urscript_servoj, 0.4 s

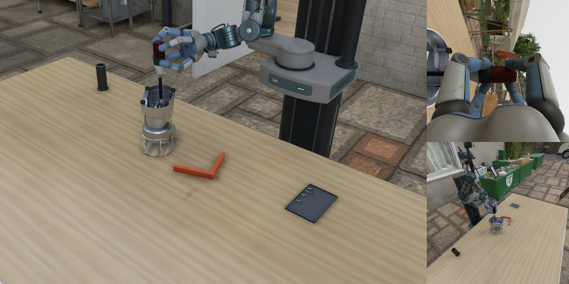R joints 89 -113 32 126 69 -41 105, 600 -203 327, 94 -35 -1, -24 -66 71, 49, tips 0 -34 156, 33 0 156, 0 34 156, -33 0 156. Torso joints 586. Base. Camera 1612 740 888, -68 -49 -54, -60 80 3
servoj([1.5539, -1.9749, 0.5616, 2.2064, 1.2015, -0.7116, 1.8333])
rq_move(177)
set_thumb([0.000, -0.034, 0.156])
set_index([0.033, 0.000, 0.156])
set_middle([0.000, 0.034, 0.156])
set_ring([-0.033, 0.000, 0.156])
set_torso([0.586])
set_base([0.000, 0.000, 0.0000])

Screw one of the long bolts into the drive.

servoj([1.5645, -1.9843, 0.5923, 2.1942, 1.2172, -0.7191, 1.8577])
rq_move(200)
set_thumb([0.000, -0.009, 0.146])
set_index([-0.005, -0.006, 0.134])
set_middle([-0.001, -0.002, 0.137])
set_ring([0.006, -0.006, 0.132])
